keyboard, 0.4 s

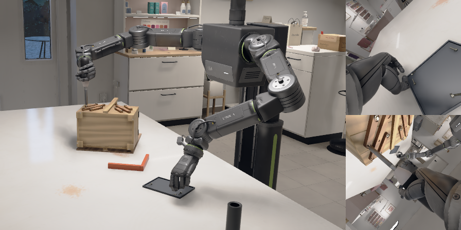R -358 330 1746, -40 21 -89, 91 16 -37, 0, tips 13 39 102, 17 47 104, 5 28 97, -11 39 103, -23 39 91. L 43 597 1307, 0 100 0, 58 0 81, 3, tips 14 -28 90, 15 -51 92, 6 -36 62, -9 -34 56, -18 -33 50. Base. Camera 622, 1 26 97, 100 -4 0

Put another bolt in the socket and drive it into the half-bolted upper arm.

R> f3
